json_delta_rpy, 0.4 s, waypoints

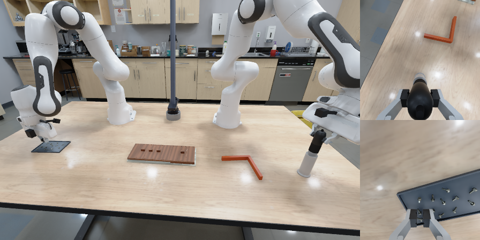R 372 -643 36, 0 0 -100, 27 96 0, 9. L 482 611 182, 19 -50 -85, -94 -35 0, 33. Camera 1050 144 532, -88 -8 -46, -9 100 -1

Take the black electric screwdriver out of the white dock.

{"right": {"position": {"x": 2.0, "y": 0.2, "z": -6.0}, "rotation": {"roll": 0.0, "pitch": 0.0, "yaw": -1.1}}, "left": {"position": {"x": 0.0, "y": 0.0, "z": 4.0}, "rotation": {"roll": 0.2, "pitch": 0.2, "yaw": 0.3}, "grip": 0.02}}
